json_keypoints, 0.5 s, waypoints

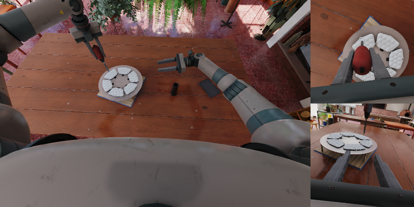R 679 -1 124, -9 98 -17, 100 9 0, 60. L 652 363 222, 1 0 -100, 49 -87 1, 36. Base. Camera 119 4 703, 43 2 -90, 5 -100 0
{"right": {"points": [690.5, -118.5, 144.1, 639.6, -4.4, 124.1, 718.9, 3.1, 124.1]}, "left": {"points": [650.9, 363.4, 342.5, 665.7, 338.6, 222.6, 638.0, 387.7, 222.3]}, "base": [0.0, 0.0, 0.000]}

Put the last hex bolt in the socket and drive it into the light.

{"right": {"points": [690.0, -118.9, 144.3, 639.0, -4.9, 124.5, 718.4, 2.6, 124.3]}, "left": {"points": [657.5, 371.3, 337.1, 662.0, 362.5, 217.0, 652.0, 380.0, 217.1]}, "base": [0.0, -0.6, 0.000]}
